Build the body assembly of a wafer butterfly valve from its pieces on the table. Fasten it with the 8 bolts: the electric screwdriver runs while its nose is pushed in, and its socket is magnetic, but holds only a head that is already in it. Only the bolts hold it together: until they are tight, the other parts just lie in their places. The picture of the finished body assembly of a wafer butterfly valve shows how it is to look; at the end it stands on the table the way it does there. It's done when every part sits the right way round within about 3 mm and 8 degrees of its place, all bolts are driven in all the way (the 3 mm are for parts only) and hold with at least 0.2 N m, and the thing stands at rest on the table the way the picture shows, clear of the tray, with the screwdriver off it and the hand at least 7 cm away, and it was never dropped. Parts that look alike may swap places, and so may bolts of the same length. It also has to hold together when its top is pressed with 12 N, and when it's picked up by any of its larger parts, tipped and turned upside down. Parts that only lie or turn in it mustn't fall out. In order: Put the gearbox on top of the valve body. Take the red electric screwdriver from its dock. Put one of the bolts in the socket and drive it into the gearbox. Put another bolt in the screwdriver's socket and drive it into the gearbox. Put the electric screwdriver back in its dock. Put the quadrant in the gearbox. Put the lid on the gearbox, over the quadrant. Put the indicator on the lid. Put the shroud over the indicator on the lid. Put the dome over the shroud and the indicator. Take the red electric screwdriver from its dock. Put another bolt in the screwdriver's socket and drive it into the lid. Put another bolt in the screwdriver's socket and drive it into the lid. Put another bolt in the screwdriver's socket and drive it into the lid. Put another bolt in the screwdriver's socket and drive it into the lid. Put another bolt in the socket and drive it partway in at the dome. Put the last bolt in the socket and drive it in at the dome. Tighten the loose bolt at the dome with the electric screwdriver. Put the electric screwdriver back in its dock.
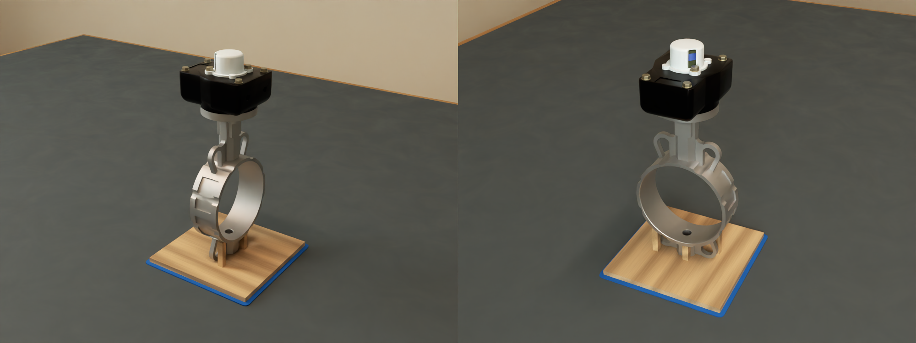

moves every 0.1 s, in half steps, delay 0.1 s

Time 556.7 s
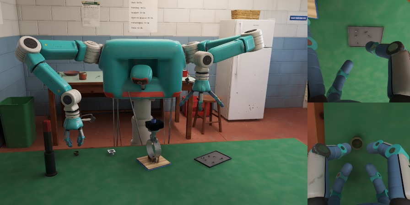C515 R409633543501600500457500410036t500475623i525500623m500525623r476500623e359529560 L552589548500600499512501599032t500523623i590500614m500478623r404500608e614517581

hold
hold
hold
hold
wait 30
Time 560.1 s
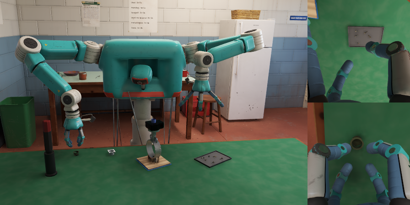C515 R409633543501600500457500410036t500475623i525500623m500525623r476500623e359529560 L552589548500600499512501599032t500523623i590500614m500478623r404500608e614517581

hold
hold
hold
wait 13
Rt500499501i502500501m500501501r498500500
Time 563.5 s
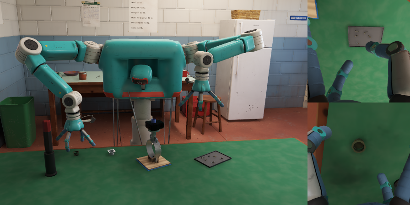C515 R409635544500600500471500404098t500444623i596500609m500555623r404500608e360530559 L552589548500600499512501599032t500523623i590500614m500478623r404500608e614517581

Rt500506500m500489500
Rt500507500m500489500
Rt500507500m500488500
Rt500508500m500488500
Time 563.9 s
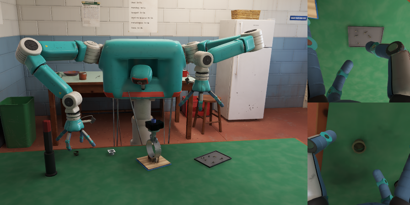C515 R409635544500600500470500404078t500451623i596500609m500543623r404500608e360531558 L552589548500600499512501599032t500523623i590500614m500478623r404500608e614517581

Rt500508500m500488500
Rt500510500m500488500
Rt500512500m500494500
Rt500512500m500494500
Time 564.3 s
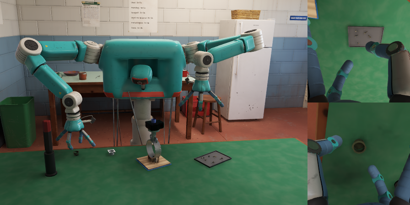C515 R409635544500600500470500404052t500463623i596500609m500528624r404500608e360531559 L552589548500600499512501599032t500523623i590500614m500478623r404500608e614517581

Rt500512500
Rt500502499i500500501m500493498r501500501
Rt500505498i496500503m500488496r504500503
Rt500507497i495500504m500485494r505500504
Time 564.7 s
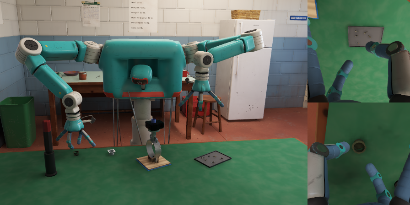C515 R409635544500600500470500404039t500472623i597500608m500524623r404500609e360531559 L552589548500600499512501599032t500523623i590500614m500478623r404500608e614517581

Ri493500506m500489496r505500504
Ri495500504r505500504
Rt500498502i506500495m500511504r496500497
hold
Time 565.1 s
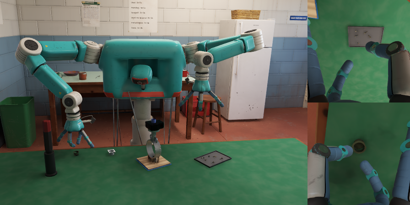C515 R409635544500600500470500404019t500479620i588500615m500512618r410500613e360531559 L552589548500600499512501599032t500523623i590500614m500478623r404500608e614517581

hold
Ri503500497m500506502
Ri503500497r499500499
Ri503500497
Ri503500497
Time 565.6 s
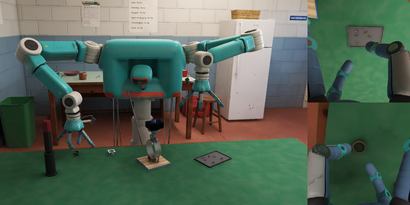C515 R409635544500600500470500404035t500476623i593500611m500524623r405500609e360531559 L552589548500600499512501599032t500523623i590500614m500478623r404500608e614517581

Rr499500499
Ri503500497
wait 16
R500506500
R500520500502500500500
R500530500
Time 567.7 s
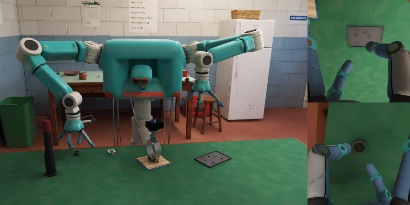C515 R409636544500600500470500405035t500476623i593500612m500524623r405500610e360531558 L552589548500600499512501599032t500523623i590500614m500478623r404500608e614517581

R500532502
R501528504500502498500
R500522502
R502514502
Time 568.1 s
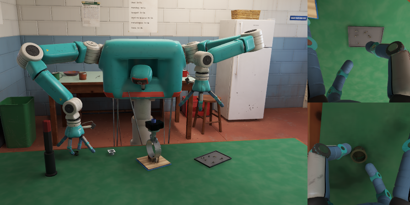C515 R409643544500600502470502405035t500476623i593500612m500524623r405500610e362536557 L552589548500600499512501599032t500523623i590500614m500478623r404500608e614517581

hold
hold
hold
hold
hold
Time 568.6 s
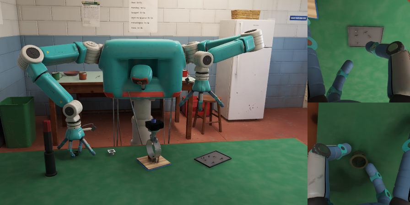C515 R410646544501600501470502405035t500476623i593500612m500524623r405500610e362538556 L552589548500600499512501599032t500523623i590500614m500478623r404500608e614517581

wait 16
Rt500502500m500497500
Rt500504500m500495500
Rm500495500
Rt500504501m500495500
Rt500504501m500495500
Rt500504500
